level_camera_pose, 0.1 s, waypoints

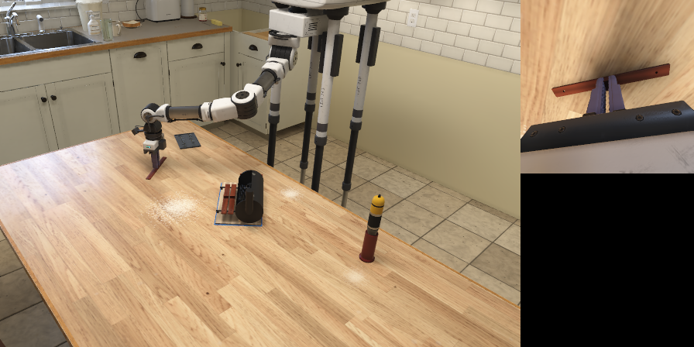R -396 872 1567, 0 100 0, 16 0 99, 7. Base. Camera 891, 2 50 87, 100 -4 0
R401718642500600500516500599007 B500500500

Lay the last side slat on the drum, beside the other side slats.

R402712641500600500515500599004
